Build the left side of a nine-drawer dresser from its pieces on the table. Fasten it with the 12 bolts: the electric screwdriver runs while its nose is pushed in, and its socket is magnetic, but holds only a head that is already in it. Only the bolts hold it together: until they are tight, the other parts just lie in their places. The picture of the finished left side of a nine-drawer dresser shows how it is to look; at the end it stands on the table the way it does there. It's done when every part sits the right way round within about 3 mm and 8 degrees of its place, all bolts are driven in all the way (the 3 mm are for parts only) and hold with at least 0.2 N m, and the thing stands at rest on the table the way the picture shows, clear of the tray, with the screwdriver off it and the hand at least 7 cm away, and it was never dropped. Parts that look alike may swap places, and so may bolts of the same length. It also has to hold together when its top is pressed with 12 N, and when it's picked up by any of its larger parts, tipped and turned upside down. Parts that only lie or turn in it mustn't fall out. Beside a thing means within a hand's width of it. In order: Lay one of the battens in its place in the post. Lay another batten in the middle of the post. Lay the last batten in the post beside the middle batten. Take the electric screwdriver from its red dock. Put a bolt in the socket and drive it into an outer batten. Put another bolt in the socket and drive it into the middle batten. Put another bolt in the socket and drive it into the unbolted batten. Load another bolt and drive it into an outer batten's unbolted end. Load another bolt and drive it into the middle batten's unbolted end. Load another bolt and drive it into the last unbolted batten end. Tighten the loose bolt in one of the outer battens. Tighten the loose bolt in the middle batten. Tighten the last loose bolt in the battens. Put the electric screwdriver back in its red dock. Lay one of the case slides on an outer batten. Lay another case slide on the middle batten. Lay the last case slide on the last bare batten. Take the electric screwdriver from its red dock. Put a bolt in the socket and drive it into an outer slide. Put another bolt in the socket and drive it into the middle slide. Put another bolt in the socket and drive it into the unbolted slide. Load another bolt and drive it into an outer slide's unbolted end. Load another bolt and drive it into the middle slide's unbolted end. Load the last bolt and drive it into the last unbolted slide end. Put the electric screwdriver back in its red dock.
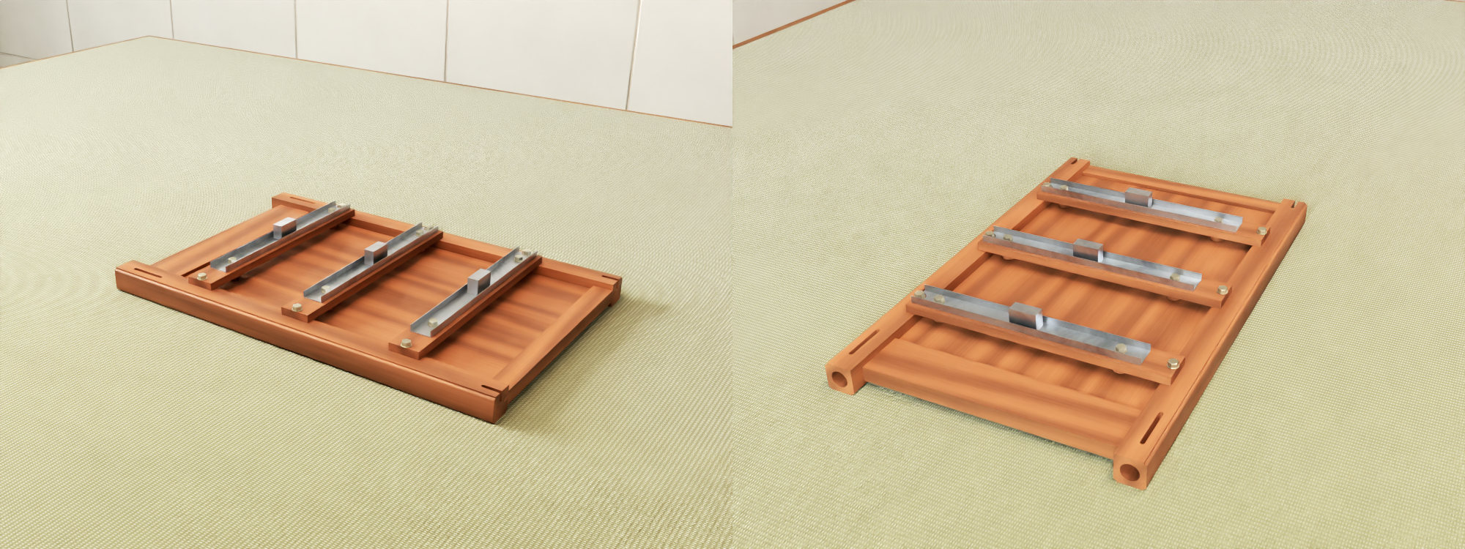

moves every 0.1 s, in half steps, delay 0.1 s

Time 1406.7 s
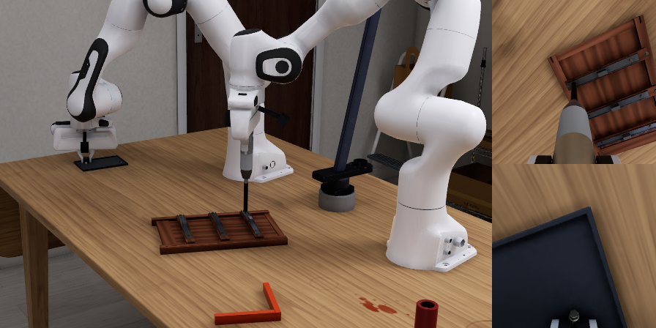C518 R379695844500600499401500484002e447557813 L506645726501600500480500402032e608538707

hold
hold
L500500500
L500498500
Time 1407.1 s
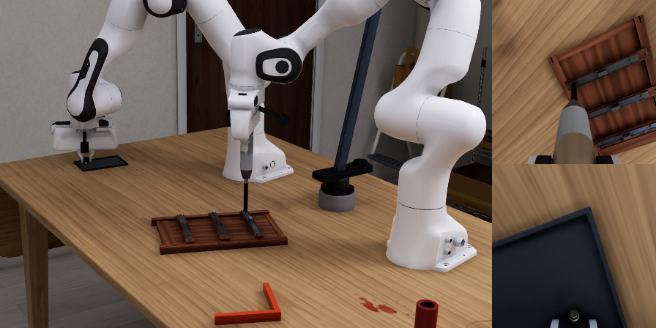C518 R379695844500600499401500483002e447557813 L506645726501600500480500402032e608538707

L500496500
hold
hold
L499498502
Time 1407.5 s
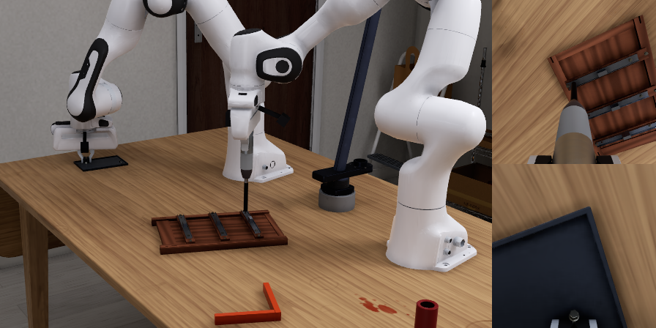C518 R379695844500600499401500484002e447557813 L506645726501600500480500402032e608538707

hold
L499498502
hold
L498500499
